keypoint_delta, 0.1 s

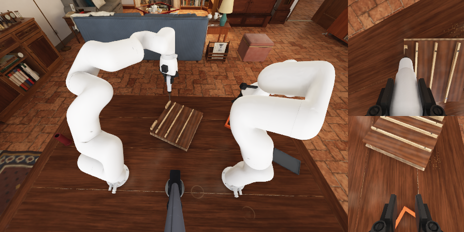R 364 548 493, -64 77 2, 2 0 100, 26. L -32 524 676, 0 100 0, 89 0 -45, 34. Camera 799, 0 81 59, 100 0 0

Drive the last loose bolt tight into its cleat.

R500500500 L498500500470500515530500485
